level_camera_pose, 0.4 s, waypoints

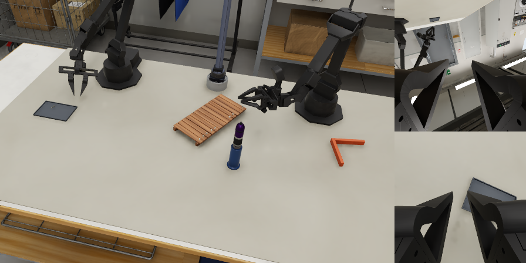R -458 807 1059, -4 75 -66, -96 -21 -19, 22. L 191 691 908, -99 -1 -13, 13 -26 -96, 36. Camera 887, 3 69 73, 100 -4 0
R385702515496575434404479481022 L548673477401499487513474404036

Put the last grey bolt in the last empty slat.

R373703516483574434401485508022
